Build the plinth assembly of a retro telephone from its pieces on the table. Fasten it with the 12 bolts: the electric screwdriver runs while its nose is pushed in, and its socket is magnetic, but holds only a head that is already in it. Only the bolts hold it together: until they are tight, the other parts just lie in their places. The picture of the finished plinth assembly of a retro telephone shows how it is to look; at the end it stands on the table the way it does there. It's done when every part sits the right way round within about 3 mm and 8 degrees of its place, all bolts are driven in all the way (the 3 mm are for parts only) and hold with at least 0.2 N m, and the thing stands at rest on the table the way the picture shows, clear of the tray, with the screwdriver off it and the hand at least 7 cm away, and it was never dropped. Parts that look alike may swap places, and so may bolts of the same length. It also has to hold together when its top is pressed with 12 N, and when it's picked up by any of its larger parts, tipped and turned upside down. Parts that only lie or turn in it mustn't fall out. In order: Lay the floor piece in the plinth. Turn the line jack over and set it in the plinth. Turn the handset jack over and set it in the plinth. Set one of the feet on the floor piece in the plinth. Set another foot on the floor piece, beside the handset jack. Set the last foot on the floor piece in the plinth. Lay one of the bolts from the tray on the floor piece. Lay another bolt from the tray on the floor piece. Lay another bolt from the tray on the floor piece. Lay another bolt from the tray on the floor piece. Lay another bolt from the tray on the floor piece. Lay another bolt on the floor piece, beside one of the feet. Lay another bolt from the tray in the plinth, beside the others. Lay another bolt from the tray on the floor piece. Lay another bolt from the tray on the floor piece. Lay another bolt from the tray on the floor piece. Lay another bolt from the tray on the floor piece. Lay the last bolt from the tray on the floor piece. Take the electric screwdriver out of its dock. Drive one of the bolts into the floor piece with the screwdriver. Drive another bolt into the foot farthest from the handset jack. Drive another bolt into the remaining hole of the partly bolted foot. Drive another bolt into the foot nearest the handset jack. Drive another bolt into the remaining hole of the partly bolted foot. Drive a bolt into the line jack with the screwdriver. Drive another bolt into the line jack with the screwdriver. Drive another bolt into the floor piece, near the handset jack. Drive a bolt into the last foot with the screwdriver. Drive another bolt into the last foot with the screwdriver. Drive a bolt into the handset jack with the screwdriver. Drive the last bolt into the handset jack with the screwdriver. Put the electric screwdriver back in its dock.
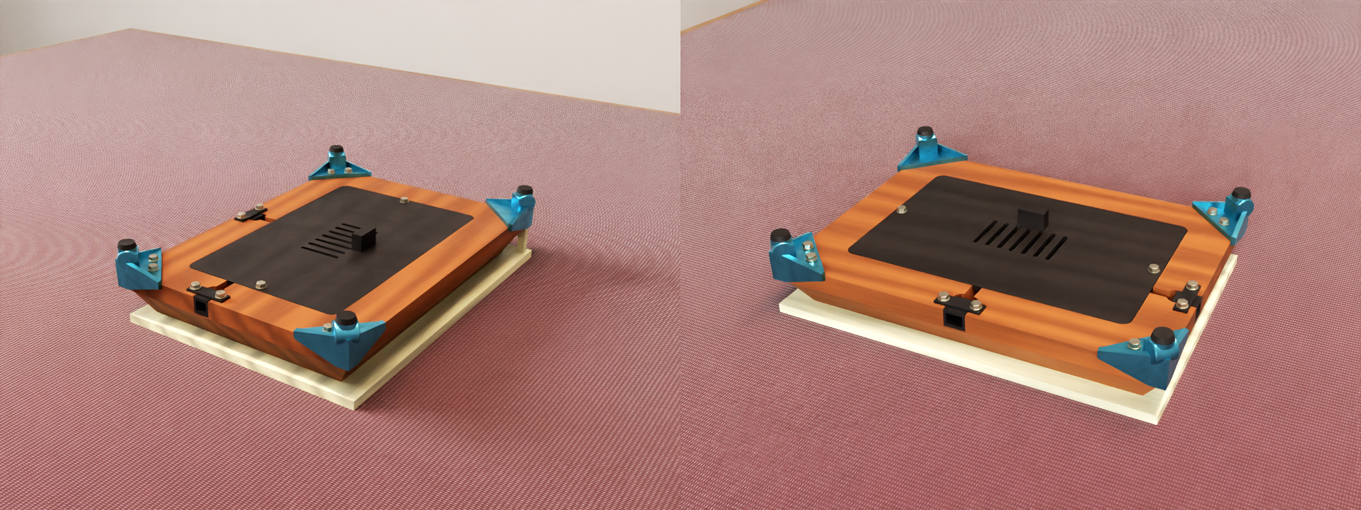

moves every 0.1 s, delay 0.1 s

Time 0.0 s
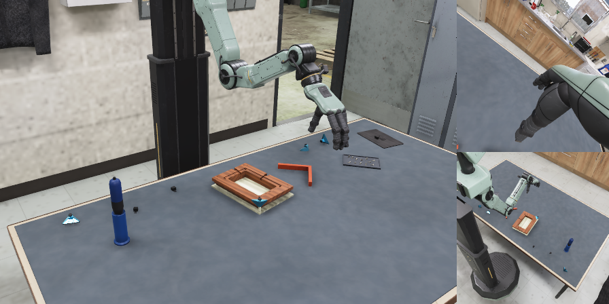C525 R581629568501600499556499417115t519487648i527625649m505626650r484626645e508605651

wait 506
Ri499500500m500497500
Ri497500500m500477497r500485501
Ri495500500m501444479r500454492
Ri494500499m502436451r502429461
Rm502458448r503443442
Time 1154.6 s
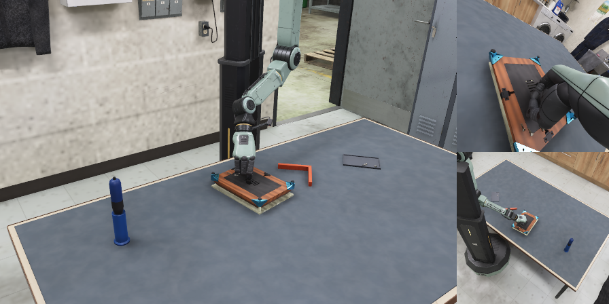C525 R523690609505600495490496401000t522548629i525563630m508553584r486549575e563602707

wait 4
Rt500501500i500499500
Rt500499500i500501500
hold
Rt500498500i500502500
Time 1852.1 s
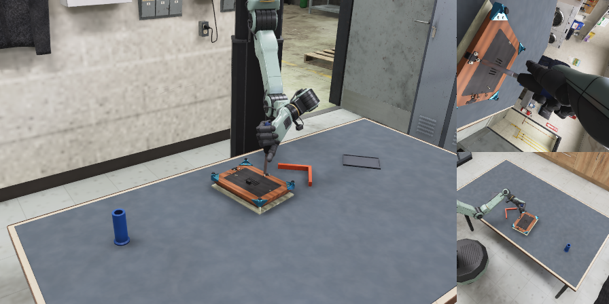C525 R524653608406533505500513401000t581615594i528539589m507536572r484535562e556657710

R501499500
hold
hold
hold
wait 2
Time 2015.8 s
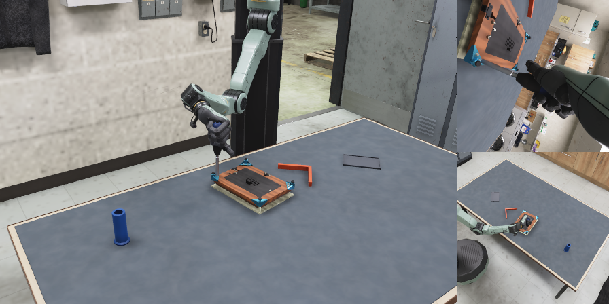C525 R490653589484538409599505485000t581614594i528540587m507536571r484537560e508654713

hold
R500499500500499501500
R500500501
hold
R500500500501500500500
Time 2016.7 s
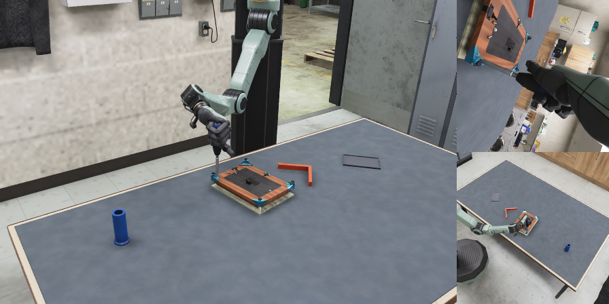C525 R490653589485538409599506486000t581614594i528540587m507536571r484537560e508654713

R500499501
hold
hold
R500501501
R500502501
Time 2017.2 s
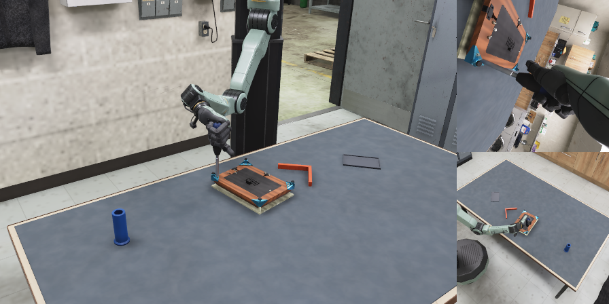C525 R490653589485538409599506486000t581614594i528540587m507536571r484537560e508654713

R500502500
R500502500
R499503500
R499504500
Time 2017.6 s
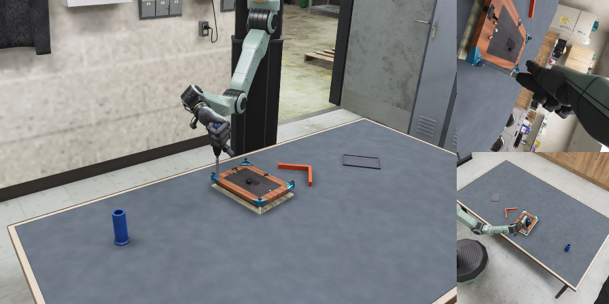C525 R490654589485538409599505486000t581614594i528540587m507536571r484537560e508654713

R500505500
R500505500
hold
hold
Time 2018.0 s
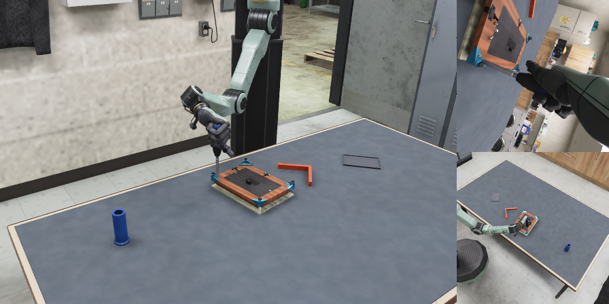C525 R490654589485538409599505486000t581614594i528540587m507536571r484537560e508654713

R500505500
hold
hold
hold
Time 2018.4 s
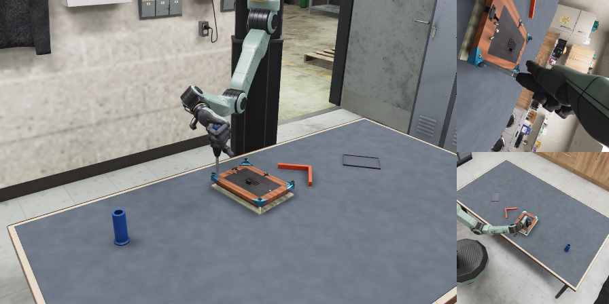C525 R490655589485539409599505486000t581614594i528540587m507536571r484537560e508654713

hold
R500504501
hold
hold
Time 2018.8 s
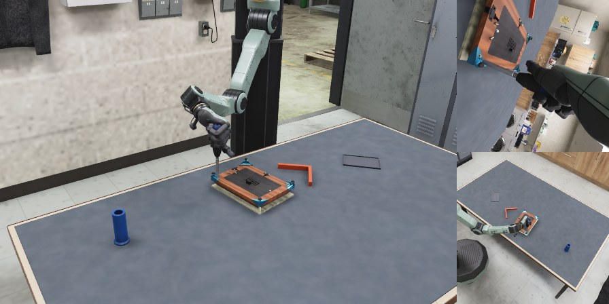C525 R490655589485539409599505486000t581614594i528540587m507536571r484537560e508654713

hold
hold
hold
hold
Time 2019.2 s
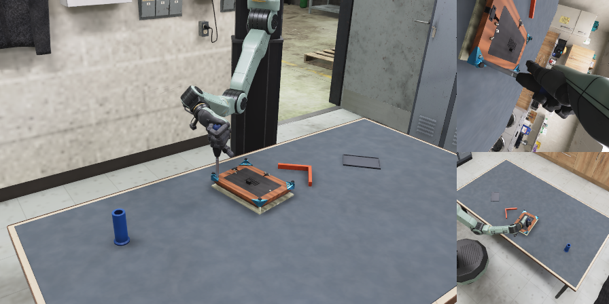C525 R490655589485538409599505486000t581614594i528540587m507536571r484537560e508654713

R500505501
hold
hold
hold
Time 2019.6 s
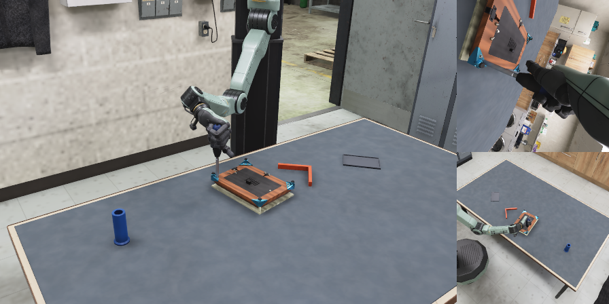C525 R490655589485538409599505486000t581614594i528540587m507536571r484537560e508654713

hold
R500505500
hold
hold
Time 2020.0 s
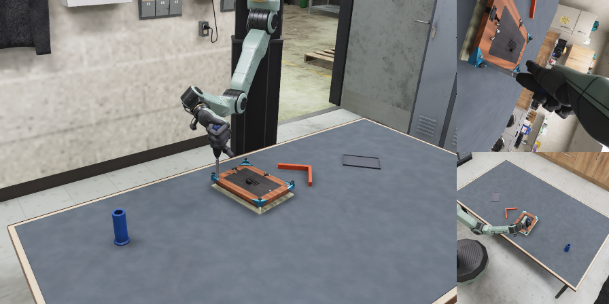C525 R490655589485538409599505486000t581614594i528540587m507536571r484537560e508654713

hold
hold
hold
hold
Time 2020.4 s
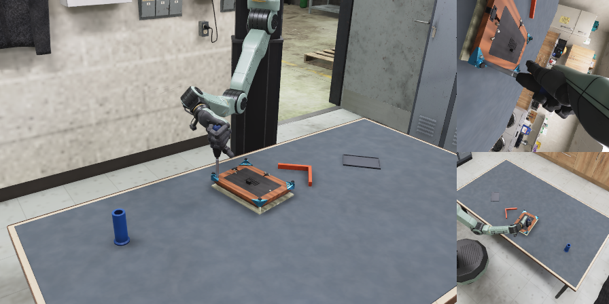C525 R490655589485539409599505486000t581614594i528540587m507536571r484537560e508654713

hold
hold
hold
hold
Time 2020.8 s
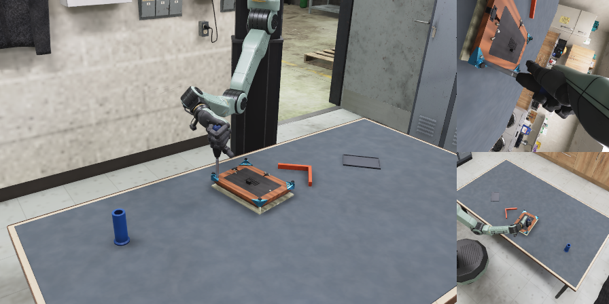C525 R490655589485538409599505486000t581614594i528540588m507537572r484537560e508654713

hold
hold
hold
hold
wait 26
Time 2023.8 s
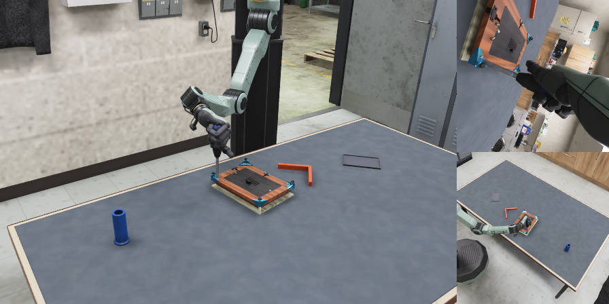C525 R490655589485539409599505486000t581614594i528540588m507536572r484537560e508654713

R500503501
R500502501
R500500501
R500499501
R501498502499500502500
R504497505497500504500
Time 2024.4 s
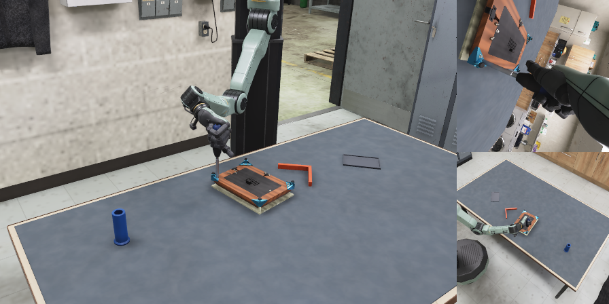C525 R490655589484538409599506486000t581614594i528540588m507536572r484537560e508654713

R507497509494500506500
R509496511492500507500
R510496512491500508500
R510496513491499509500
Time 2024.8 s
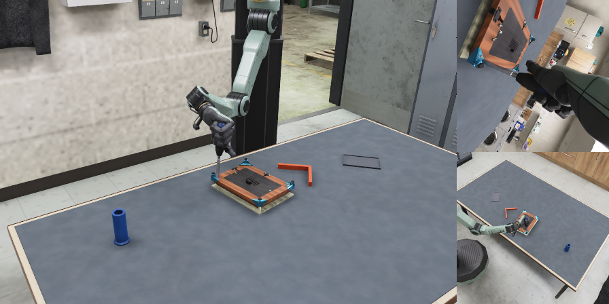C525 R493653593481527406598513484000t581614594i528540588m507536572r484537560e512659718

R510497514491499509500
R511498514491500508500
R511499513491500508500
R509499511492500508500
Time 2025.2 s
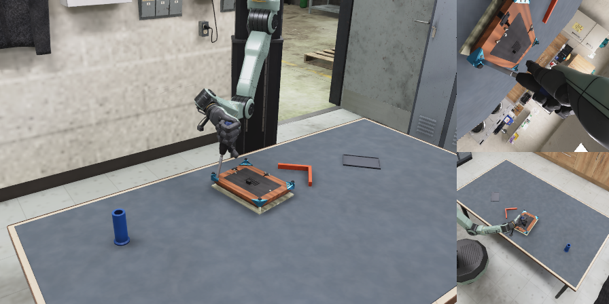C525 R497652598479510403596522482000t581615594i528540587m507536572r484537560e517666727

R507498509495500506500
R504495506
R500492503500502499500
R496492500502505495500
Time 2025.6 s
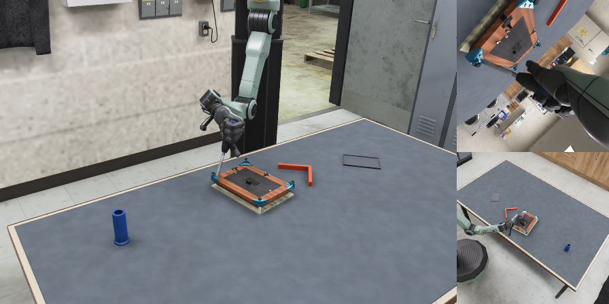C525 R499650601479502402594527480000t581615594i528540587m507536572r484537560e521669733

R493492498503507491500
R489493497504509489500
R487495498505511487500
R486497499505512487500
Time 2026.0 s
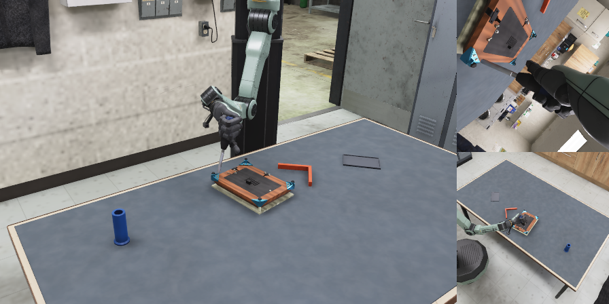C525 R495648601468510406594515470000t581615594i528540587m507536572r484537560e521669732

R486498500505512487500
R486499501505512487500
R486500502504512487500
R486501503504512487500
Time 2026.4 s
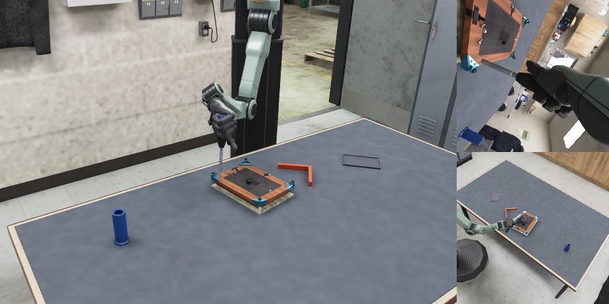C525 R489648601455525414589499454000t581614594i528540587m507536571r484537560e521668731

R486503504505512487500
R486503504505512487500
R487504505505512487500
R487505507505512487500
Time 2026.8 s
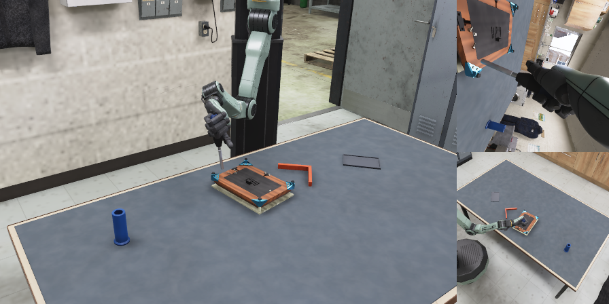C525 R482650603447540425577486438000t581614594i528540587m507537571r484537560e521668730

R487507508505511487500
R487508508504511487500
R488509508504512487500
R489510509505512487500
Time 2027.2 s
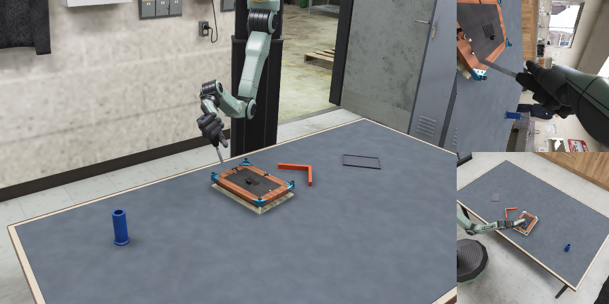C525 R476654607445555437562476425000t581614594i528540587m507537571r484537560e520668730

R491511510505512487500
R492511511505512487500
R492511512505512487500
R493511513505511487500
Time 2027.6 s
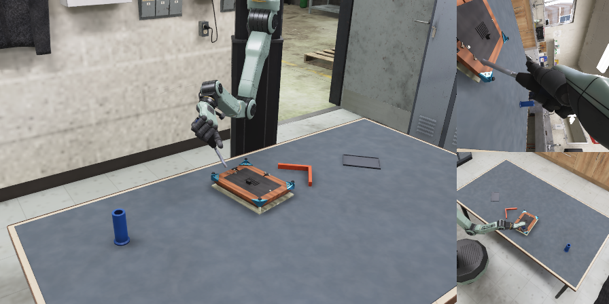C525 R472660612447570452542472414000t581614594i528540587m507537571r484537560e520668730

R494513514505511487500
R495513514505512487500
R496514514505512487500
R496514515505512487500
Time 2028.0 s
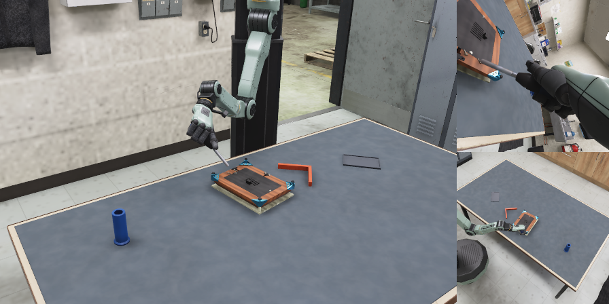C525 R470666618455582465520471406000t581614594i528540587m507537571r484537560e520668731

R497515516505511487500
R499515516505511487500
R500515514504511488500
R501513511503508491500
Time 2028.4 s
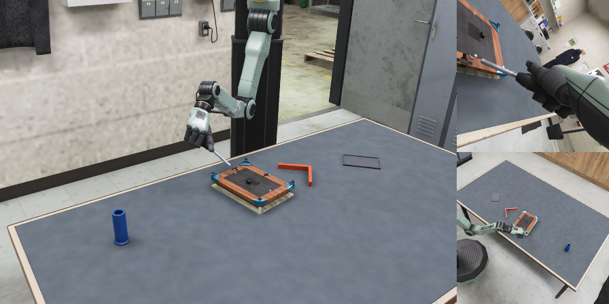C525 R469674625467592478498476403000t581614594i528540587m507537571r484537560e520668732

R501510508503505494500
R501505504502503497500
hold
hold
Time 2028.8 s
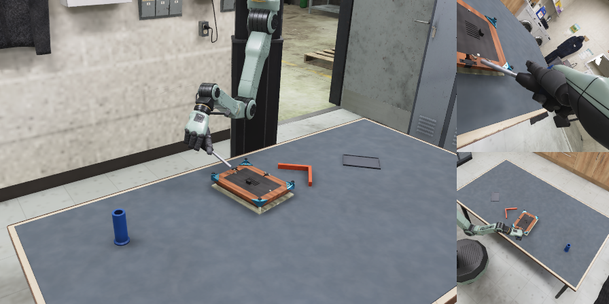C525 R470678628472595483490480403000t581614594i528540587m507537571r484537560e520669734

R500498500
hold
R500499500499500499500
hold
hold
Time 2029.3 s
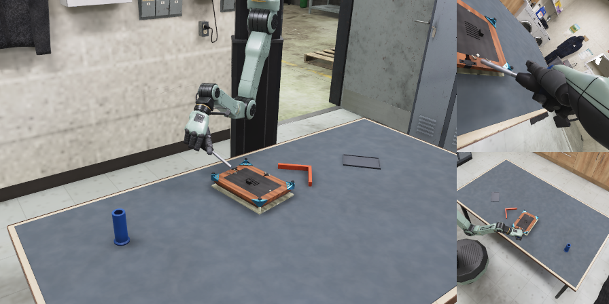C525 R470678628473595483489479403000t581614594i528540587m507537571r484537560e520669734

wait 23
R503502499500499500500
R505504498
R505504498
R504502498
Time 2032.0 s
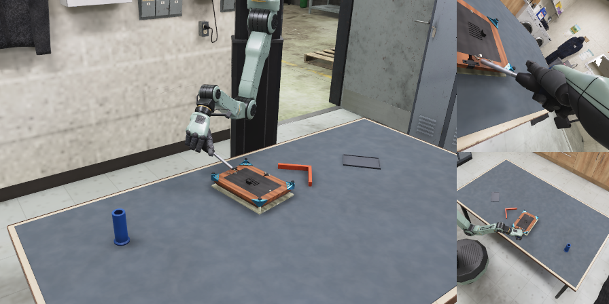C525 R471679627473595482490479403000t581614594i528540587m507537571r484537560e521669734

R504502499
R505502499
R507501499
R509499498
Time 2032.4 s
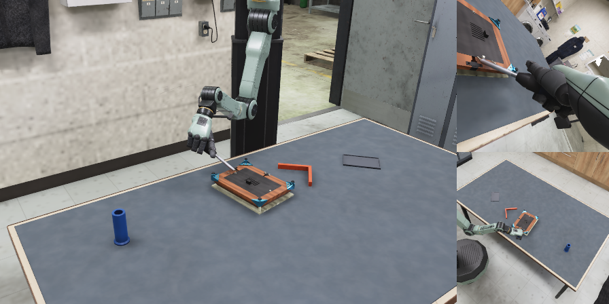C525 R473681626473594482490479403000t581614594i528540587m507537571r484537560e522670734

R511499497
R511499496
R511499497
R511499497
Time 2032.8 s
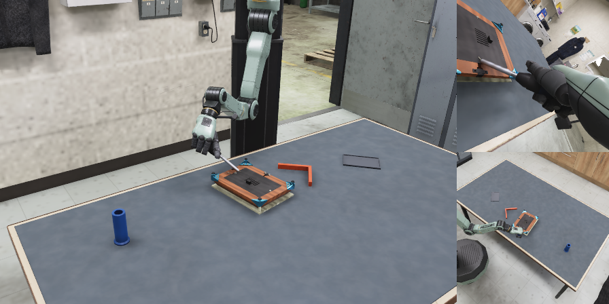C525 R478681625473595482490479403000t581614594i528540587m507537571r484537560e523670734

R511499497
R511499496
R512499496
R512499496
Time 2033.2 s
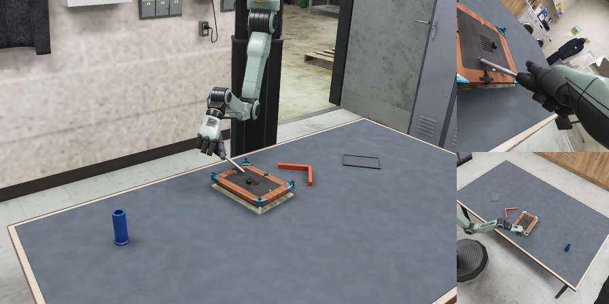C525 R483681623473595482490479403000t581614594i528540587m507537571r484537560e525670734

R512499497
R511499497
R511499497
R512499496
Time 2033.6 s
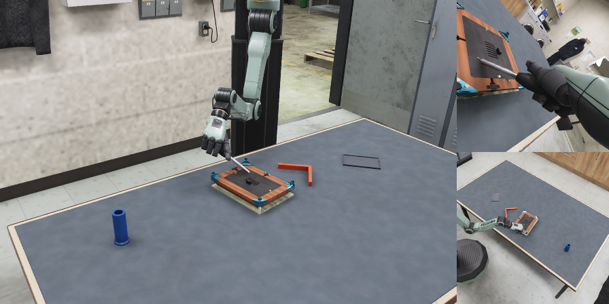C525 R487681622473595482490479403000t581614594i528540587m507537571r484537560e527670734

R512498496
R510498497
R506498498
R502499500
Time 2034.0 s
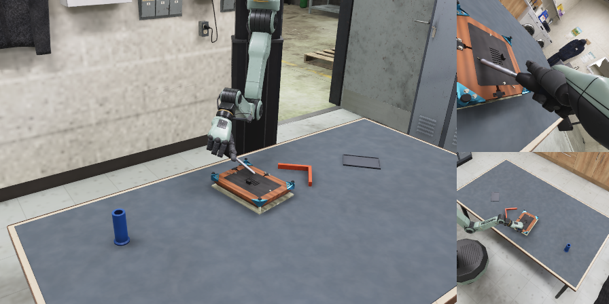C525 R492681620473595482490479403000t581614594i528540587m507537571r484537560e528670733

hold
hold
hold
hold
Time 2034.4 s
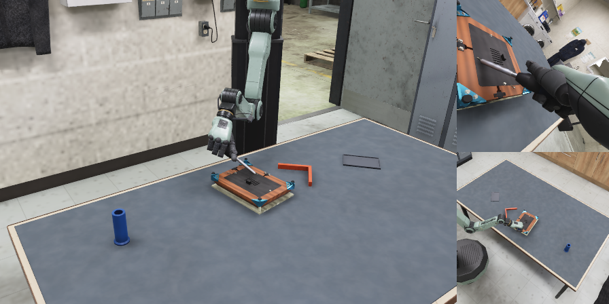C525 R492681620473595482490479403000t581614594i528540587m507537571r484537560e529670733

hold
hold
hold
hold
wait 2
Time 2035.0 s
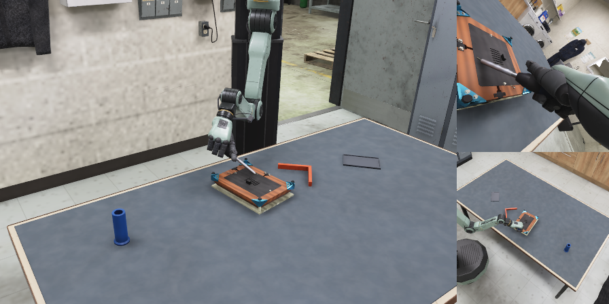C525 R492681620473595482490479403000t581614594i528540587m507537571r484537560e529670733

hold
hold
hold
hold
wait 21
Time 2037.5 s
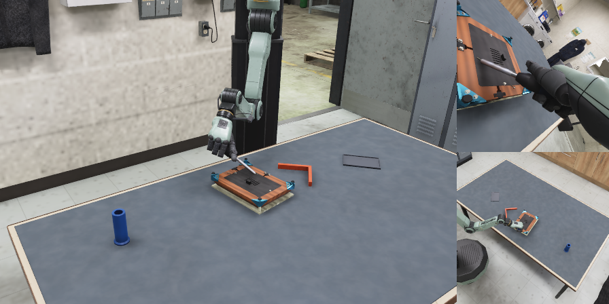C525 R492681620473595482490479403000t581614594i528540587m507537571r484537560e529670733

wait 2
R502499500
R505498501500501499500
R507498501500503499500
R508499500500504500500
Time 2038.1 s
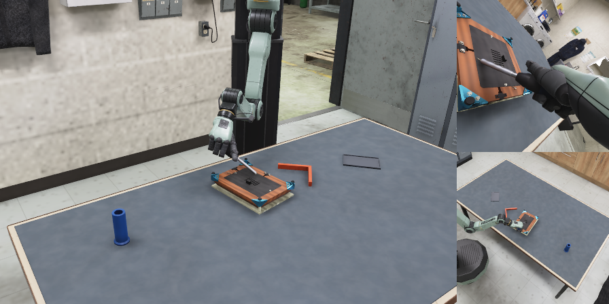C525 R494680621473595483489479403000t581614594i528540587m507537571r484537560e529670733

R510499500500503500500
R509499501500503500500
R507499501500503500500
R506498500501502501500
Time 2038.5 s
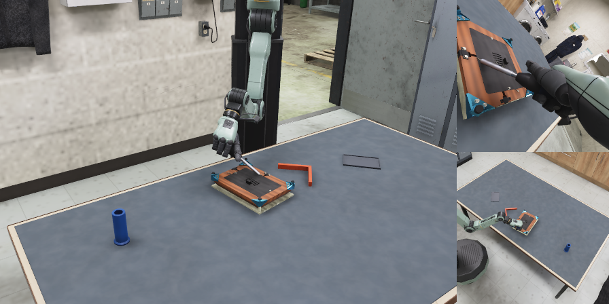C525 R497681621472595484484479404000t581614594i528540587m507537571r484537560e531671733

R505495499502500502500
R505494499502500503500
R505492499502500505500
R506488498503500507500
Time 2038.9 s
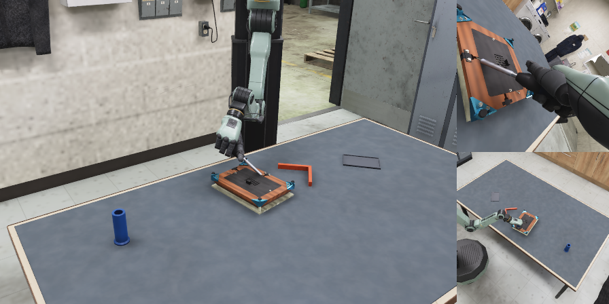C525 R499679620467594487484480403000t581614594i528540587m507537571r484537560e532670732

R507486497504500509500
R509485497504500511500
R511485497505500512500
R512484496505500512500
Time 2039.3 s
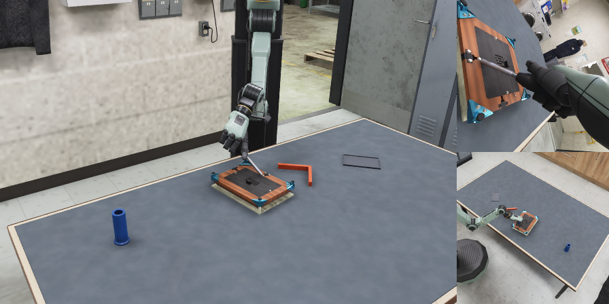C525 R502673619453588492487484402000t581614594i528540587m507537571r484537560e535669728

R513484495506500513500
R515481495507500515500
R517480495507500516500
R519481493506500516500
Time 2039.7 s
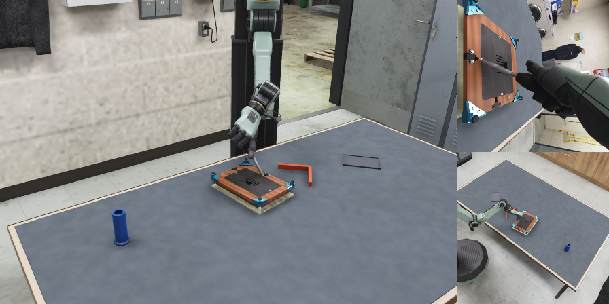C525 R507666618435576500490491401000t581614594i528540587m507537571r484537560e541666722

R520482492507500516500
R520483491507500516500
R520486490507499515500
R520488490508499515500
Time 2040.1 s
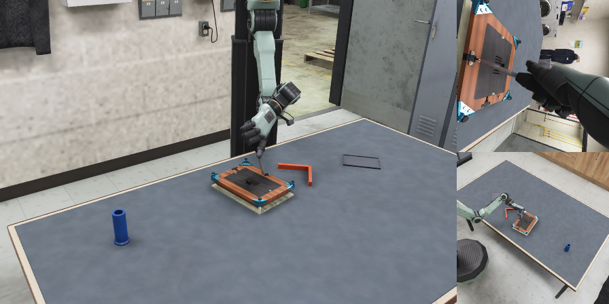C525 R515658614418557507491499400000t581614594i528540587m507537571r484537560e548662716

R520488490508499515500
R519490490508499514500
R517492491507500511500
R512494494505500507500
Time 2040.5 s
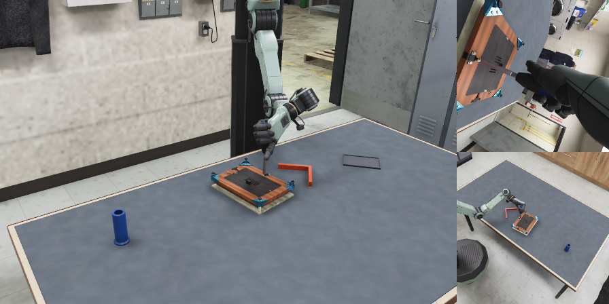C525 R522653610407536512491509401000t581614594i528540587m507537571r484537560e556657710

R507497497502499504500
R503498499
R501499500
R500499500500500499500
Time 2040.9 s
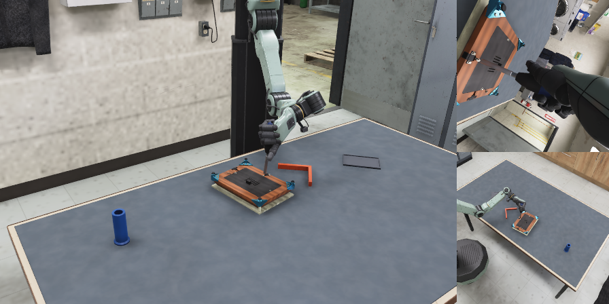C525 R525651609405530512491512401000t581614594i528540587m507537571r484537560e558655708

hold
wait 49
R499501502499500499500
R496503504497500498500
R494504506496500497500
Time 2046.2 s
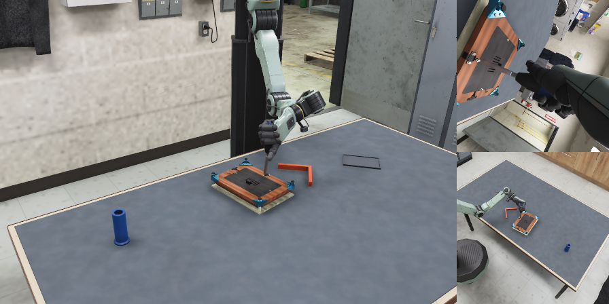C525 R525651609406530512491512401000t581614594i528540587m507537571r484537560e558655708

R493504506496500497500
R495504505497500498500
R498504502
R500502500499500499500
